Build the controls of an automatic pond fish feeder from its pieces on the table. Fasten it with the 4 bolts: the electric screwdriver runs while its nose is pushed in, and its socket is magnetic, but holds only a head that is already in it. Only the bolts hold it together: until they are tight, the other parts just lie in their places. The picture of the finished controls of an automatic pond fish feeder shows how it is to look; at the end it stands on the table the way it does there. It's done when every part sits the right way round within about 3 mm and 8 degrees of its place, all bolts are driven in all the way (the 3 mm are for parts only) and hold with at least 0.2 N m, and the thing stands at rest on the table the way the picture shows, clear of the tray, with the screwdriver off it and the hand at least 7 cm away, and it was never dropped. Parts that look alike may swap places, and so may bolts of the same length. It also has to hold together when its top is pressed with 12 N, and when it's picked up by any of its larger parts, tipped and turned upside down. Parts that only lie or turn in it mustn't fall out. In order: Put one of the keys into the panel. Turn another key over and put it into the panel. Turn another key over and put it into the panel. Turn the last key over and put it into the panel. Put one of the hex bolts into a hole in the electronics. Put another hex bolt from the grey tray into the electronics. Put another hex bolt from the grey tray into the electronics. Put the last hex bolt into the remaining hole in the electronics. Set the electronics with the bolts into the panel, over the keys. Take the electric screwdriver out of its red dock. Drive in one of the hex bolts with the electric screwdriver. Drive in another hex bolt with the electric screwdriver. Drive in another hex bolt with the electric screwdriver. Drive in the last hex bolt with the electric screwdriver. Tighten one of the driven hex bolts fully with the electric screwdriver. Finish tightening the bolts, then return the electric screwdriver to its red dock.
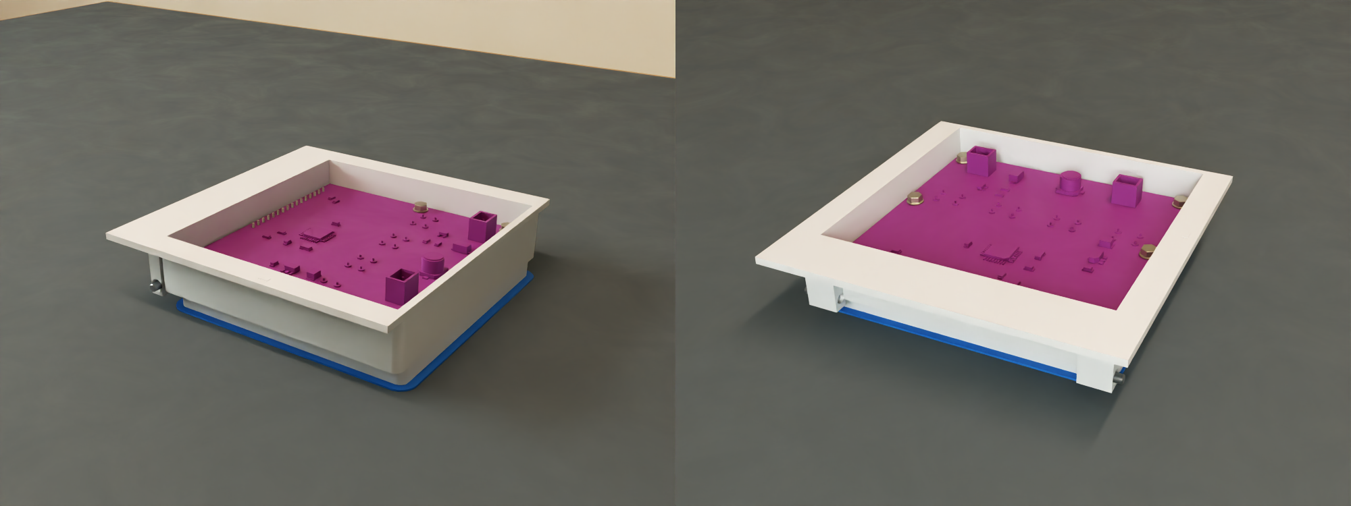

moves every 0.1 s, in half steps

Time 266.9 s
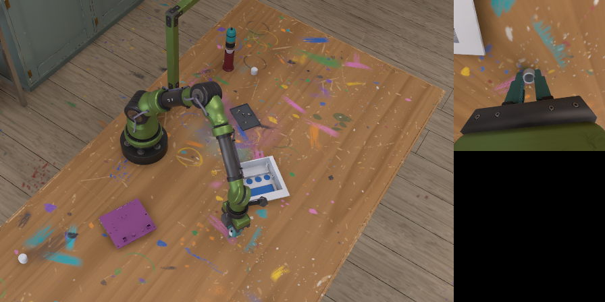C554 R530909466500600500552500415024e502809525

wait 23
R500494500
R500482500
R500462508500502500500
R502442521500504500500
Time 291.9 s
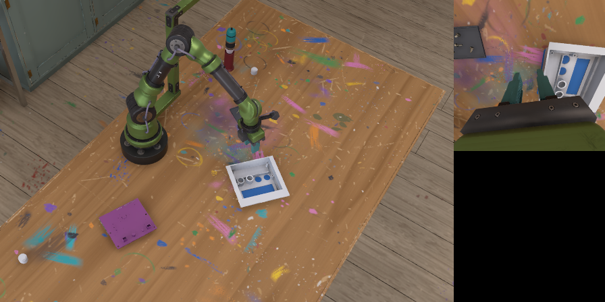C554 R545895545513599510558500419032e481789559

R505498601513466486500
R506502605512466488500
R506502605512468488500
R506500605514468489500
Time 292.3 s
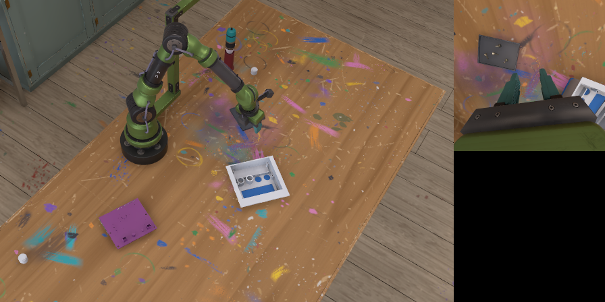C554 R547895568518596523577500436042e478788560

R506498605516466489500
R509500603516466491500
R509498602516468491500
R507496599516468491500
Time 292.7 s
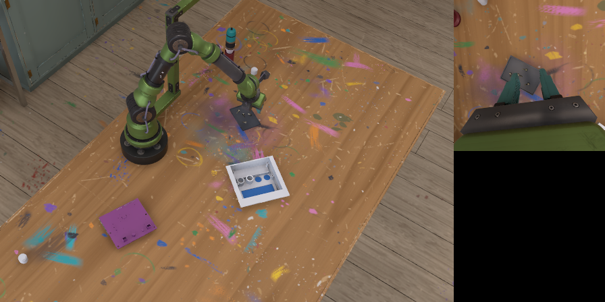C554 R548894591517591538590501457042e481789562

R507494599518466493500
R505496601517466495500
R504498605517468495500
R503502611519468496500
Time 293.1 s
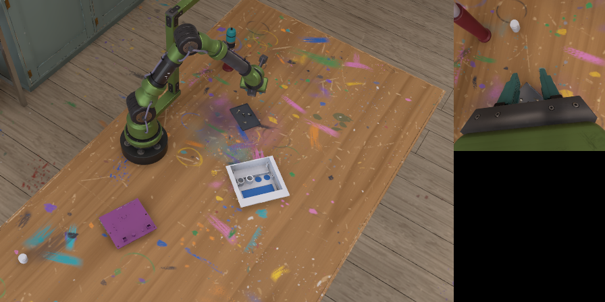C554 R549894613510585552598500481042e488793565

R505504611519466497500
R508504605518468499500
R508508597518470499500
R507514591516470501500
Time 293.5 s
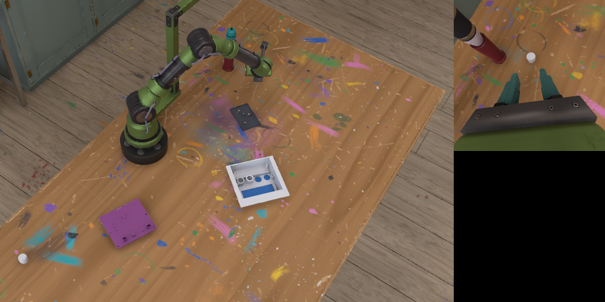C554 R550895636496577564600500506042e499802570

R507524581514474501500
R506538566512478500500
R504542542508486502500e542554506
R503538517
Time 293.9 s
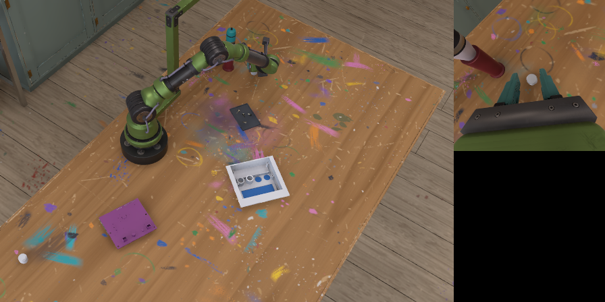C554 R551902650484571568597500523042e509815575

R502526502
R500512500
hold
hold
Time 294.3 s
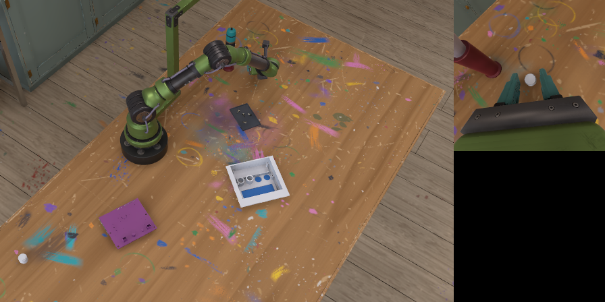C554 R551906651484571569597500522042e511817575

hold
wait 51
R500504500
R500514500500496500500
R500520500
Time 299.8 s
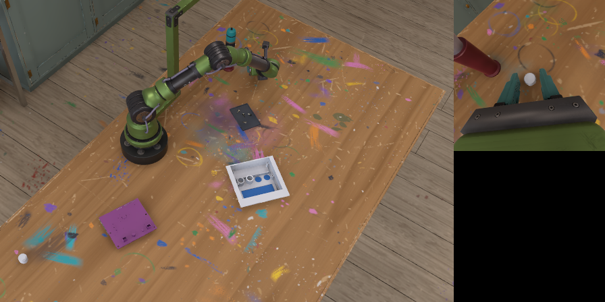C554 R552907651483571568597500524042e511818575

R500522500502496500500
R500518500500496500500
hold
R498502500
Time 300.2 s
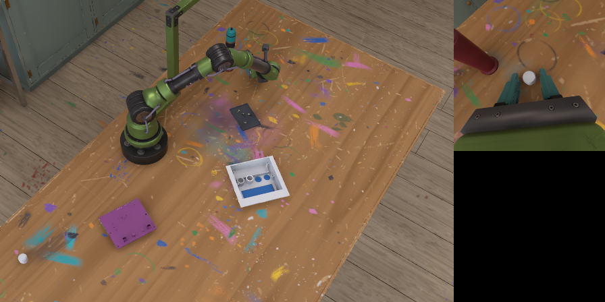C554 R551910651481571568597501526042e513821576

R500500498500500498479
R500500500
hold
hold
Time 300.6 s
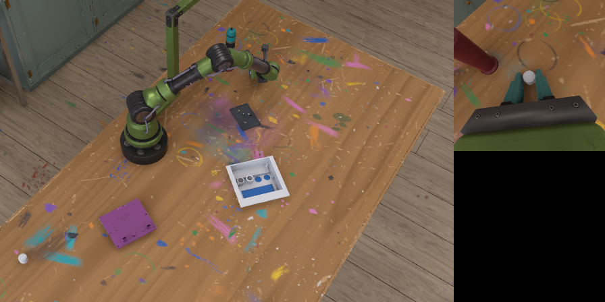C554 R551910651482571568597500526026e513821575

R500500500
hold
hold
R500500500500500500495
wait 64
R500498500
R501488496
R502478490496500499500
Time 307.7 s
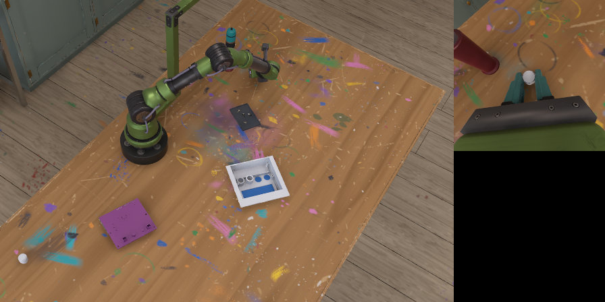C554 R552909650482571568597500526026e512820575

R509474473486500497500
R515476454474500495500e475468503
R521482435463500491500e476466499
R525488421455500489500e476470499
